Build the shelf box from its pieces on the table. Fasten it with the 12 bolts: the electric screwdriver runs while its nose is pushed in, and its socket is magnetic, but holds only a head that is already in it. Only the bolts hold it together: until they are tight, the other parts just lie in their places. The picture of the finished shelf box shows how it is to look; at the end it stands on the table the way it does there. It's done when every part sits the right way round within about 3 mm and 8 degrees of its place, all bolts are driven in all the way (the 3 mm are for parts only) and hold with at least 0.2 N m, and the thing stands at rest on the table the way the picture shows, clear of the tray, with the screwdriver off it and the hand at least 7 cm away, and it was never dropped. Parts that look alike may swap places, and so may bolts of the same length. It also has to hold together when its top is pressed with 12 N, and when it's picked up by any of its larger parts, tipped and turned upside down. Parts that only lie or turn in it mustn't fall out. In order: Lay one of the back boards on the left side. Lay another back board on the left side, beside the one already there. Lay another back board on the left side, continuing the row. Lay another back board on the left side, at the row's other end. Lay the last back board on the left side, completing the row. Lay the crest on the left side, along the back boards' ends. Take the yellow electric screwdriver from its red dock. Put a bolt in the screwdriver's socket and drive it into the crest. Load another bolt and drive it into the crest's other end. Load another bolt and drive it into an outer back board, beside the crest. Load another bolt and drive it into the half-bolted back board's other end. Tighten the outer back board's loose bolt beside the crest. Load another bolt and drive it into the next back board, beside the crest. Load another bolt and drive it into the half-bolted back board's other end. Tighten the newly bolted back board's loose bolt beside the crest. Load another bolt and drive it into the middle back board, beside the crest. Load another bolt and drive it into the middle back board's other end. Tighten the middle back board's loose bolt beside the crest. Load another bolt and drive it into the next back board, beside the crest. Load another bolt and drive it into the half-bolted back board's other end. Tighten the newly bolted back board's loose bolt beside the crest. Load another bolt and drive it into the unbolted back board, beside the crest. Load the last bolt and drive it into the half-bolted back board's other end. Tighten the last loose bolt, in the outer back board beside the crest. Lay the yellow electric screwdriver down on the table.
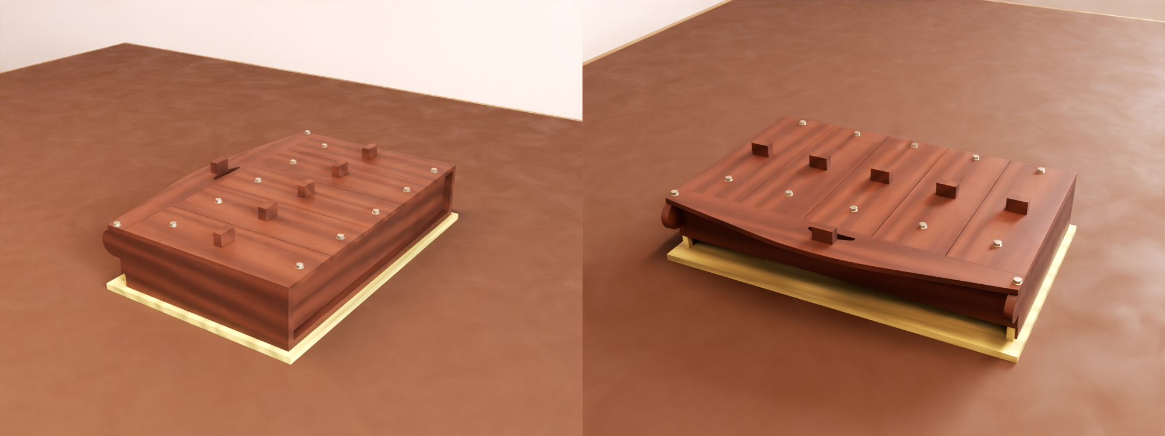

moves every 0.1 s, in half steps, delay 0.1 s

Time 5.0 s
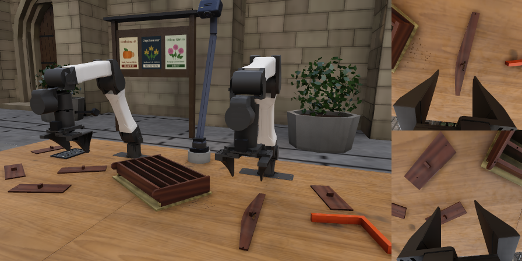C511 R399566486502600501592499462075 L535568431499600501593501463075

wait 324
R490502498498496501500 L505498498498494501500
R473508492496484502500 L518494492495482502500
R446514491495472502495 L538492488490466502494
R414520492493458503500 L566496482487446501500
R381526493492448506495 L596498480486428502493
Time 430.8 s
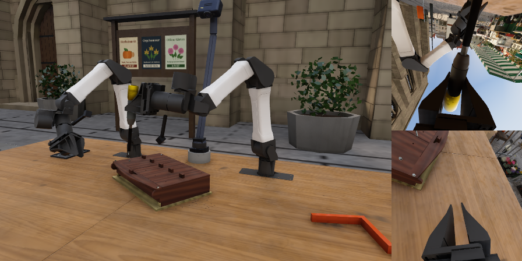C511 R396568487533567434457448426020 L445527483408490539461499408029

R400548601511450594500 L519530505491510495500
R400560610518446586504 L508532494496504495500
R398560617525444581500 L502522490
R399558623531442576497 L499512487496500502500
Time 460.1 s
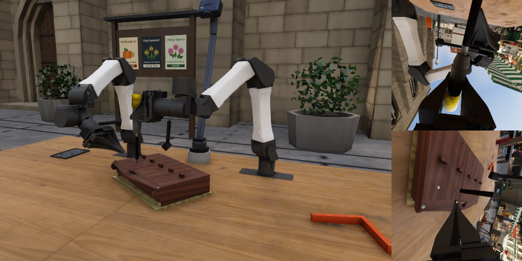C511 R438564485571561464556421476002 L447535484410497544456502410029

L493486484
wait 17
L494482485493498510500
L495484485
hold
hold
L495484483
L496484482
hold
L496484480
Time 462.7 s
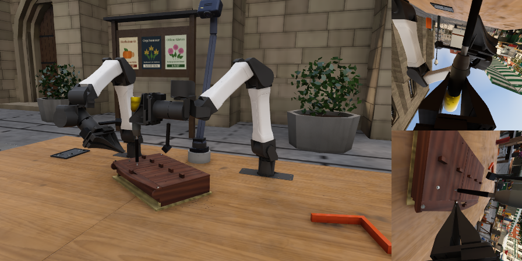C511 R438564485571561464556421476002 L447537484410498544456503410029

hold
L494480487
L492478497
L491478504494500511500
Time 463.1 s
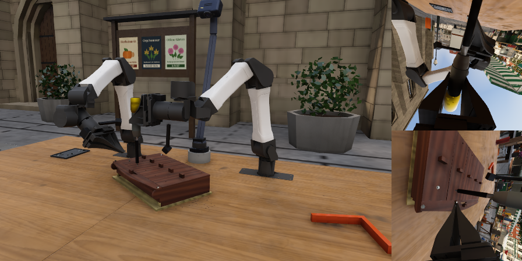C511 R438564485571561464556421476002 L447538483410499544456503410029

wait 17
L492480497495500509500
L492484492
L492486492
hold
L491490495496500506500
L492494497498500505500
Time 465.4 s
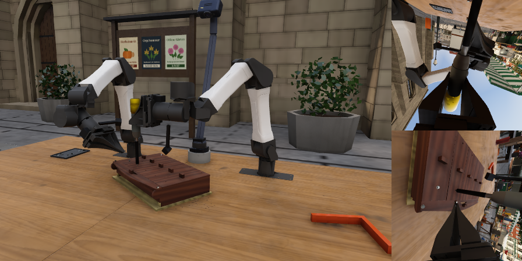C511 R438564485571561464556421476002 L447538483410499544456504410029

L494506496500500500500
L495520498503500497500
L493520503
L489518509
hold
L488518507
L488518507
L488518507
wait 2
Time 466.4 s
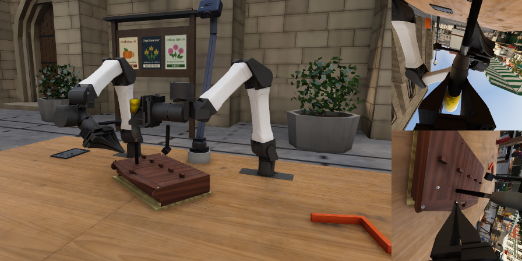C511 R438564485571561464556421476002 L446539484410499544456504410029

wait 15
L494520501502498495500
L498524495504498494500
L505554496510498483500
L513596499518498466500
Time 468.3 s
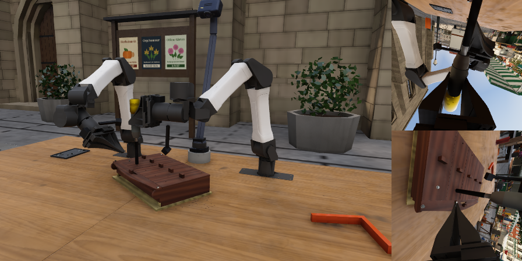C511 R438564485571561464556421476002 L446539484410499544456504410029

L519628505526498454500
L526656515532500444500
L527662517533500442500
L530658518533500442500
L530656518
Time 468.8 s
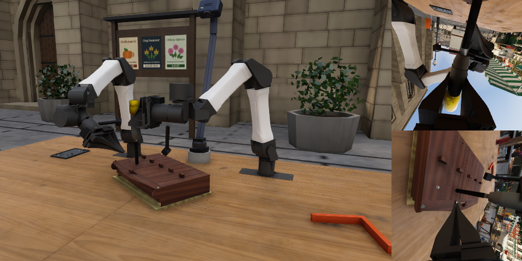C511 R438564485571561464556421476002 L446540483410500544456506410029

hold
hold
L529654516
hold
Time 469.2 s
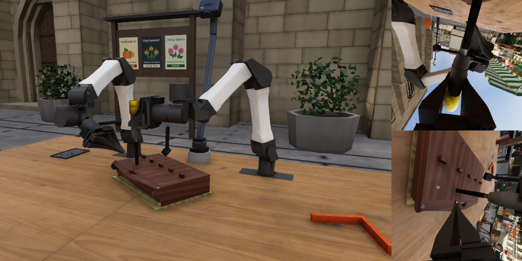C511 R438564485571561464556421476002 L446541483410501544456506410029

L529654516
hold
hold
L520614511524500459500
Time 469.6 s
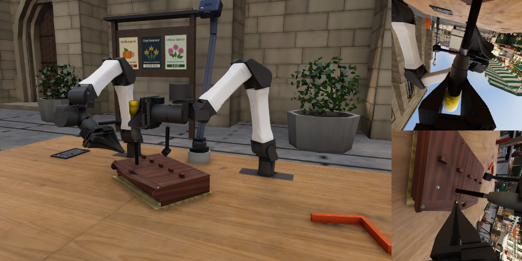C511 R438564485571561464556421476002 L446541483410501544456506410029

L506560504513500479500
L497510499503500497500
L494466496494500511500
L492454497490500517500
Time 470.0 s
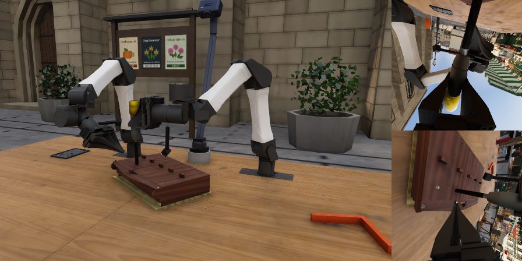C511 R438564485571561464556421476002 L446540483410500544456506410029

L492456497
L492460497
hold
hold
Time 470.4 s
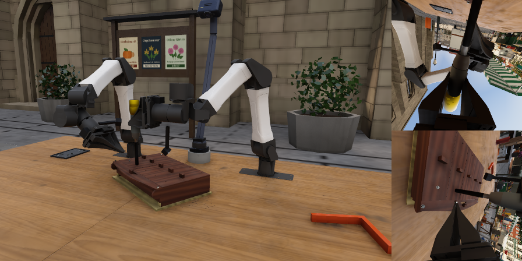C511 R438564485571561464556421476002 L446539483410499544456505410029

hold
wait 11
L493448499488498518500
L496418502483498527500
L499392503480498535500
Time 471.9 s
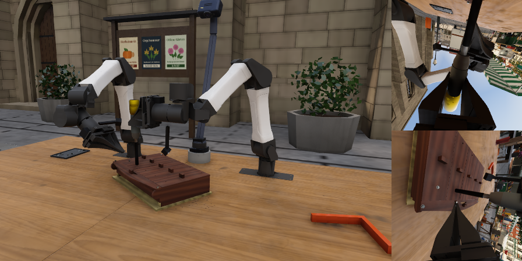C511 R438564485571561464556421476002 L446539483410499544456505410029

L500374504476500541500
L502360505472500545500
L502350505472500550500
L502344505469500553500
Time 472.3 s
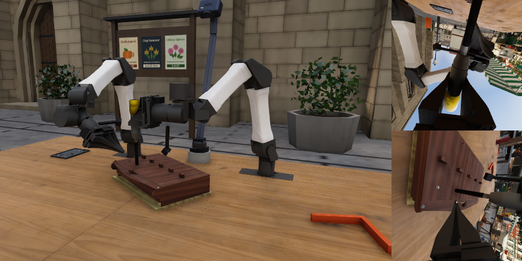C511 R438564485571561464556421476002 L446538483410498544456505410029

L503336507467500554500
L506336508
L510340513470500550500
R500498500 L515352515474502544500
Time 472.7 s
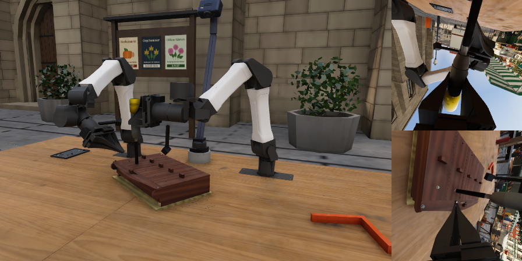C511 R438564485571561464556421476002 L446536483410497544456502410029

L518382516480502533500
L518410516484504524500
L513428514487504519500
hold
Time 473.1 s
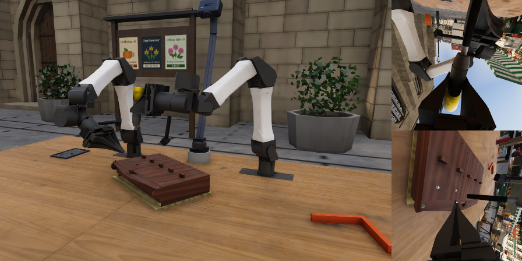C511 R438564485571561464556421476002 L448528484411492544456495410029

hold
hold
L508432509
hold
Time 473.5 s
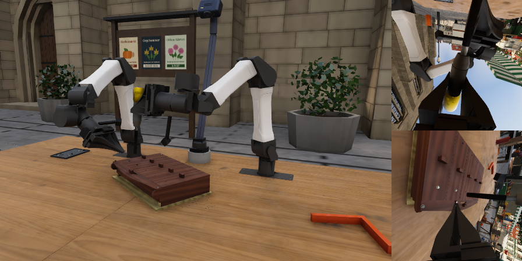C511 R438564485571561464556421476002 L448529484411493545455496411029

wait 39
R499498498503504497500
R498494495511514491500
R495492489524530481500
R488490483541550469500
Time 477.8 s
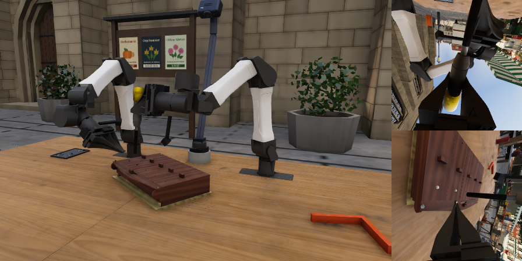C511 R438564485571561463555421474002 L448529484411493545455496411029

R480490478554568459500 L502430504490500522500
R470492476567582449500 L483422490494492527500
R462492473573590442500 L462412473504486533500
R453490468576594438500 L441398456512480543500
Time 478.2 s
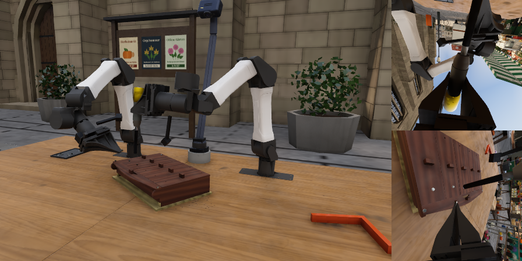C511 R435564484568560458533423445002 L448528484411493545455497411029

R448490466574596435500 L423390438521474552500
R441492465573596433500 L415392426532472558500
R435496467572596429500 L420398426538474562500
R430498470569594428500 L429406433541478563500
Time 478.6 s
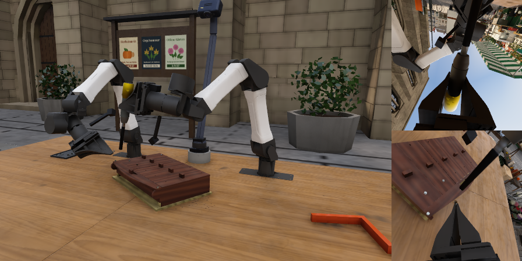C511 R427564481564558450485446417002 L438524476408479534465503407029

R425498474563590431500 L443416444537482560500
R430498480553580437500 L457432458530488554500
R437496486542568447500 L467446471522492545500
R453496492528550459500 L479458483513496536500
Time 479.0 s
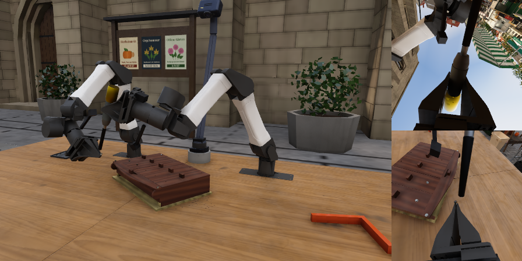C511 R418566478559557443442481421002 L428525467410462521471517406029

R470492496516534471500 L485462491506496528500
R484488498 L493460499
R494486501500510491500 L496452502497496523500
hold
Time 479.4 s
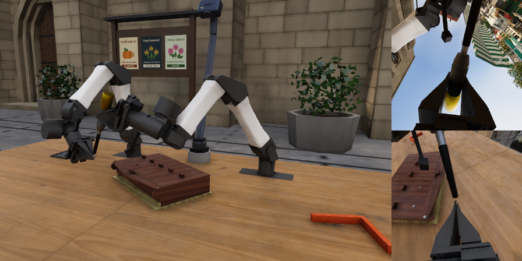C511 R413568478557556440428498430002 L425529465410459517472522407029

R498484501
hold
L501438502
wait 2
L502440504495498524500
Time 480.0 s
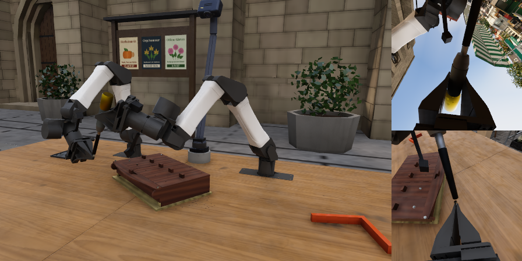C511 R413568478557556440428499431002 L425529465410459517472522407029

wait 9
R500484500493502499500 L505440502
R506482493490498498500 L511436500493496523500
R509480490488496499500 L515432500490496522500
R510480489487494499500
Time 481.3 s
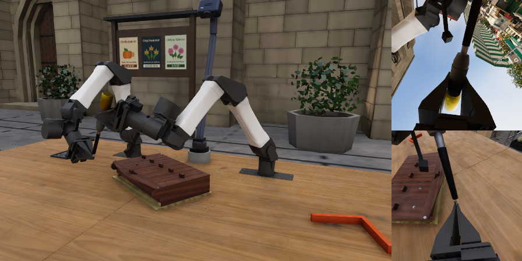C511 R413568477557556440428499431002 L425529465411459517472523407029

R507480490487496499500 L515432500
R505480491488496499500
R505482491
hold
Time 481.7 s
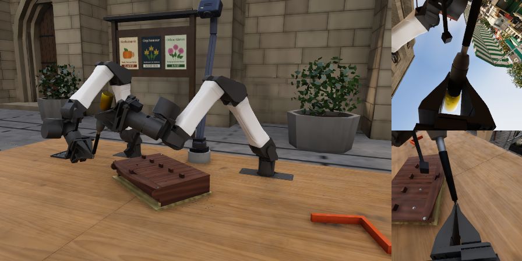C511 R414567477558554439428497430002 L425529465411459517472522407029

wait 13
R502486495493498499500 L514432503
R501486497494498496500
hold
R501484497493500494500
R503480497491498495500 L512440503493498518500
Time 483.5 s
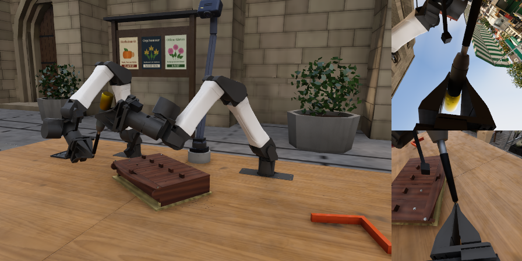C511 R414566477558553439429497430002 L425529465411459517472522407029

R505476496490498493500 L509450505494500516500
R507470495489496494500 L506462508494500511500
R508466492486496493500 L504474509497502508500
R507464490482496495500 L504476509496502506500
R507462486481494497500
R506462484479494498500 L503476507
hold
R505462482478494499500
hold
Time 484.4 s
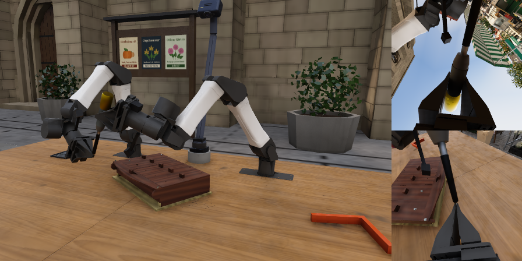C511 R414566477559552438429497430002 L425529465411459517471523407029

hold
R504466485482496499500
hold
hold
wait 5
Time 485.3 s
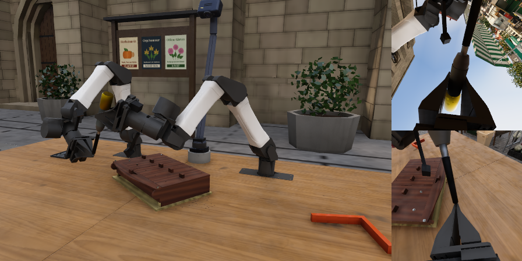C511 R414565476559552438429495429002 L425529465411459517472522407029

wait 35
R506468489483496496514
R506468489483496496510
R504468489486496497500
hold
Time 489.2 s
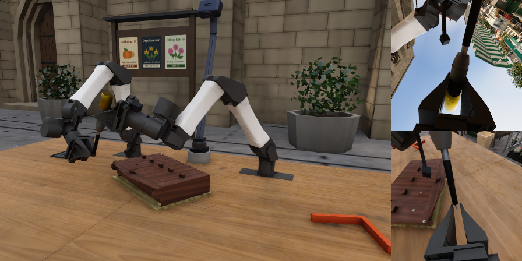C511 R415564476559550437430494429013 L425530465410459517472523407029

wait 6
R499480492 L508460509496502511500
R498486495495500502500 L519428505492502517500
R496496495498500505500 L529402502492500521500
R494508501500500504500 L536396502490500517500
R490518507501500508500 L541394508487502515500
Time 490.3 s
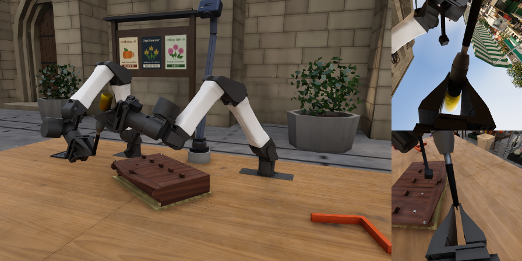C511 R415564476560549437430494429012 L425530464410459517473523407029

R485524515497498519500 L554388518481502511500
R480530529495496533503 L568388536473502508500
R468536551490492552500 L580396563467506504500
R456538578487488571504 L591406587463510501500
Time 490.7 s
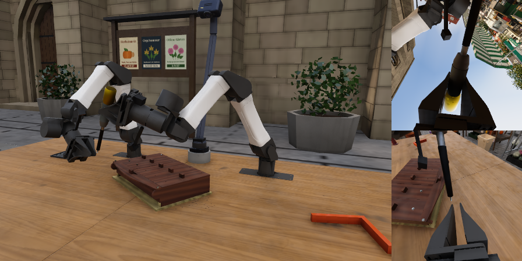C511 R413565477557551436431488429015 L429524466409462518472521406029

R445532605484484592500 L599422601462512497500
R435524620484478608500 L608440606461514495500
R432528624488474612500 L612460610461516495500
R426536620497468608500 L616476611463518495500
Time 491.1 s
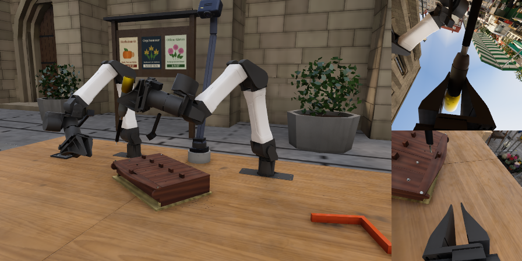C511 R404567488537563432443458430018 L442518477408471527469511406029

R417550609509460601500 L616492606464518494500
R406558600519454594506 L616504600467518495500
R400558596529448586500 L617514597468518497500
R391550596532444582497 L616522595469520498500
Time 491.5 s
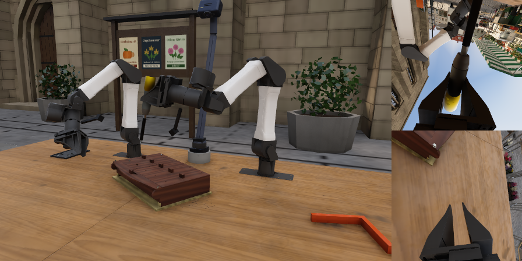C511 R392572502514575435475439425024 L458519490409481537462502407029

R386548603536440578500 L607530589471520499500
R389550614541438569500 L590532576476518500500
R394548627547434562507 L562530558482514499500
R396544635551432556500 L537530539488512499500
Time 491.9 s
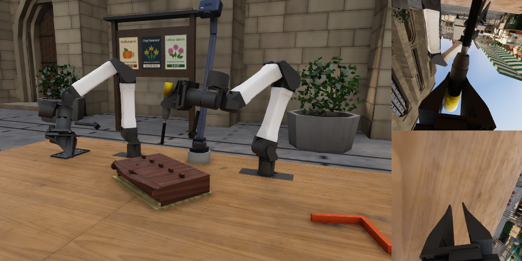C511 R376577513499585447512447416024 L472526502412489546455495411029

R398536645553428551500 L514534522494508496500
R400528651556426543500 L501532513498506495500
R404518656557424536500 L497522508
R409512656559424529500 L494514507497504499500
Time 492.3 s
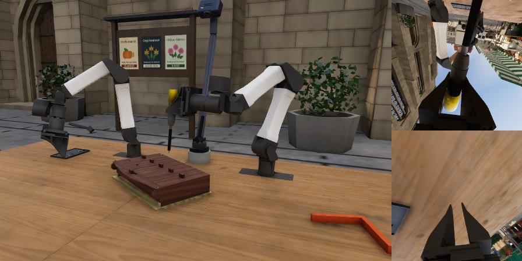C511 R362582531490593464545472415021 L475532505413494548452498412029

R417506654558424523500 L496506506
R425502653555426515500
R434500647553430507500
R440502638548436501500
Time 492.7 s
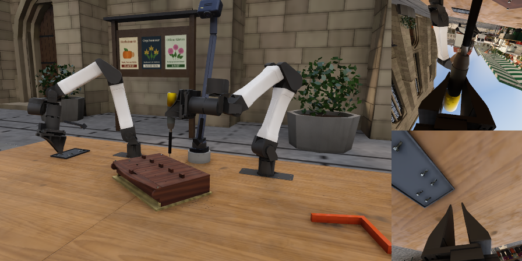C511 R349583550485597483570498428021 L475534504413496548452500413029

R454508614541448495500
R471516587530462489500
R488524558520476487500
R497526534513486485500
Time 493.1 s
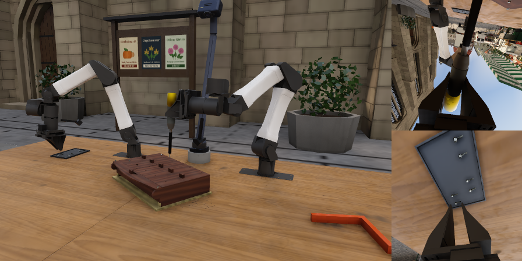C511 R343584565487599497583509445021 L475534504413496548452500413029

R502522519508492488500
R499516513504496489500
hold
R495504509
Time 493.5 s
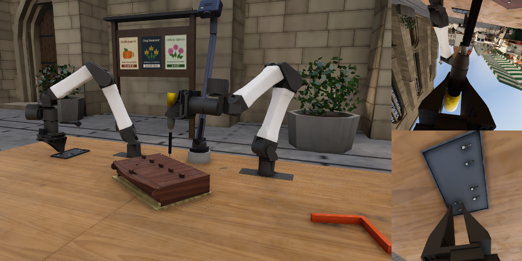C511 R343587567493600500585506448021 L475534505413496548452500413029

hold
hold
hold
hold
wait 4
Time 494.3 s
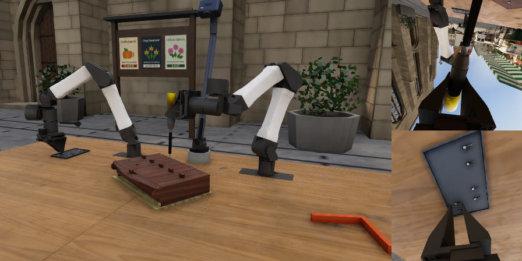C511 R343587567493600500585506448021 L475534505413496548452500413029

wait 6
R502506505502500495500 L497480503494502511500
R512512501500500491500 L497464499492500517500
R517516499501500488500 L496456495492498517500
hold
R516516497 L497456497
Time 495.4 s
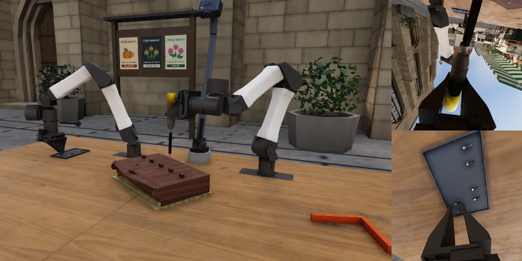C511 R343588567494600500585505448021 L475534504412496548452500412029

R513514499500500491500 L497456497
hold
hold
hold
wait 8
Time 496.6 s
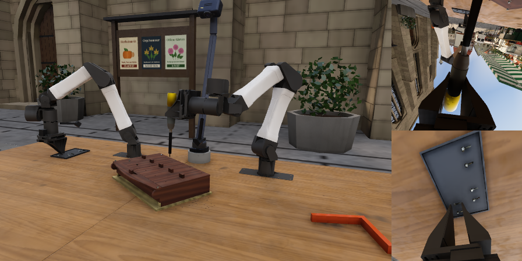C511 R344588567495600500585504448021 L475534504412496548452500412029

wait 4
R504514498500500496500
R497518499501500497500
R495520498
R497522499
R497522499500500496500
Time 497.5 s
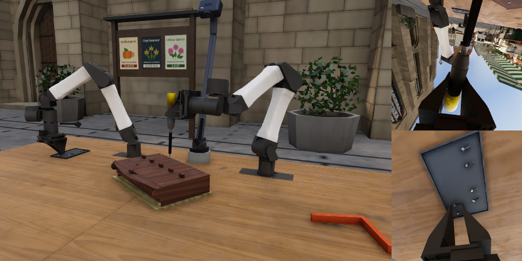C511 R344589567495600500585504448021 L475534504412496548452500412029

R497520499
R497520499
R497520499501500497500
hold
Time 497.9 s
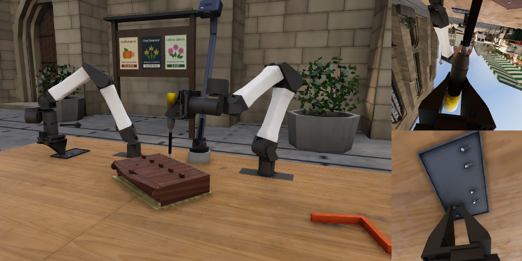C511 R344590567496600500585503448021 L475534504412496548452500412029

hold
hold
hold
hold
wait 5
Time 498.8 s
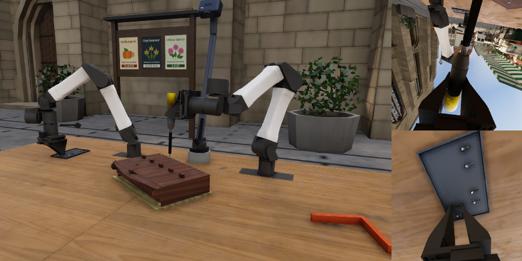C511 R344590567497600500585503448021 L475534504412496548452500412029

hold
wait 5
R497514499499500498497
hold
hold
